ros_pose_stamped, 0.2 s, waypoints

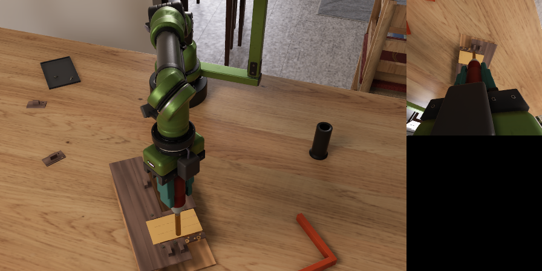R 538 191 211, 0 0 -100, 87 -50 0, 31. Camera 1050 395 856, -70 -21 -68, -29 96 1
pose: {position: {x: 0.5383, y: 0.1907, z: 0.2105}, orientation: {x: 0.866, y: 0.500, z: 0.000, w: 0.001}}
gripper: {position: 0.0312}

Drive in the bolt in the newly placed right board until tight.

pose: {position: {x: 0.5429, y: 0.1885, z: 0.2031}, orientation: {x: 0.866, y: 0.500, z: -0.001, w: 0.001}}
gripper: {position: 0.0002}
